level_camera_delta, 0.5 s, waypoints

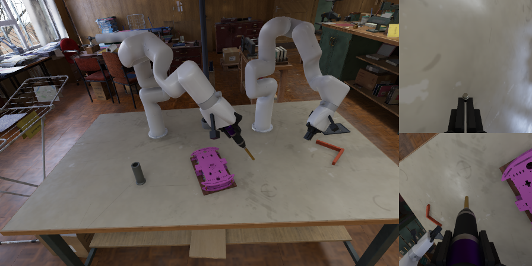R 88 431 648, 52 85 7, -81 46 38, 31. L 506 635 863, -51 81 -29, -81 -57 -14, 2. Camera 724, -4 55 83, 100 8 0

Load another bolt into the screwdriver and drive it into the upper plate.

R500499500500500500469 L400490425461562487498
